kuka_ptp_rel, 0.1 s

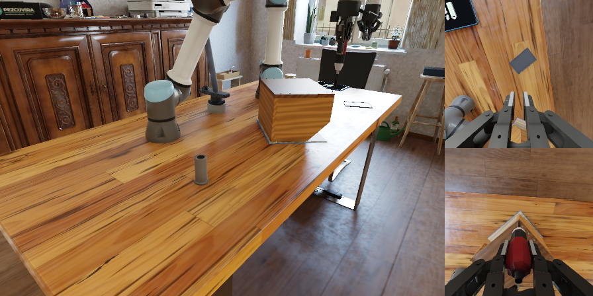R joints 25 27 52 79 90 21, 616 -9 379, 0 1 -100, 7 -100 -1, 30. L joints -38 0 85 85 90 38, 526 617 381, 0 0 -100, 97 -24 0, 13. Camera 989 -1130 489, -58 69 -43, 76 64 1

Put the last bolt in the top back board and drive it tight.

R: PTP_REL {A1 0.06, A2 -0.50, A3 0.85, A4 0.35, A5 0.00, A6 0.06}
R: GRIP(20.0)
